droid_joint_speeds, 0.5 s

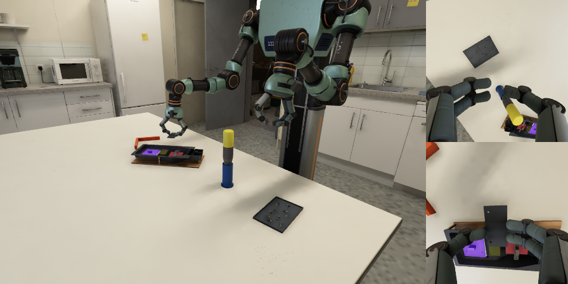R joints 22 5 71 0 -89 -134, 554 -295 851, 7 -8 -99, -66 74 -11, 29, tips 0 -25 129, 12 22 131, -12 22 131. L joints 20 7 106 6 -111 158, 542 275 1027, 25 1 -97, 89 -41 22, 18, tips 0 18 129, 12 -17 130, -12 -17 130. Torso joints 834. Base. Camera 1091 681 1221, -59 -73 -35, -78 63 0

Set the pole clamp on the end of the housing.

[0.00, 0.00, -0.01, 0.01, 0.00, 0.00, 0.88, 0.000, 0.000, 0.000, 0.000, 0.000, 0.000, 0.000, 0.000, 0.000, 0.00, -0.01, 0.00, -0.01, 0.00, 0.00, 0.86, 0.000, 0.000, 0.000, 0.000, 0.000, 0.000, 0.000, 0.000, 0.000, 0.000, -0.038, 0.250, -0.003]
